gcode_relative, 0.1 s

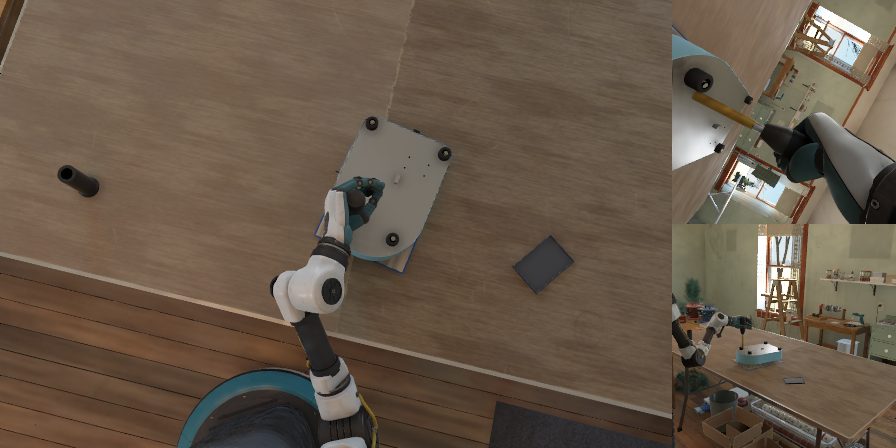R 530 -460 240, 23 -94 -25, 97 24 -3, 0, tips 15 43 121, 21 49 124, 5 47 123, -13 47 121, -28 52 109. Base. Camera 307 -311 1259, 18 -6 -98, -30 -95 0

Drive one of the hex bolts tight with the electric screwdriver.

G91 G1 X-0.1 Y0.7 Z-0.3
